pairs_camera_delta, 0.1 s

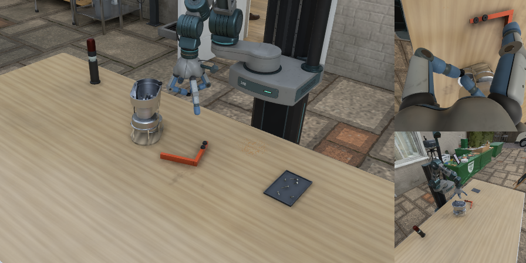R -31 -121 1536, -3 84 55, -96 13 -25, 7, tips 0 -13 127, 111 0 148, 0 13 127, -117 0 144. Base. Camera 888, 3 -84 -54

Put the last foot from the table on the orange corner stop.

position x=+19 y=+40 z=-29 rotation rx=-0.5 ry=+1.6 rz=+1.2 grip=-2 thumb thumb_x=+0 thumb_y=+1 thumb_z=-1 index index_x=+1 index_y=+0 index_z=+0 middle middle_x=+0 middle_y=-1 middle_z=-1 ring ring_x=+0 ring_y=+0 ring_z=+1
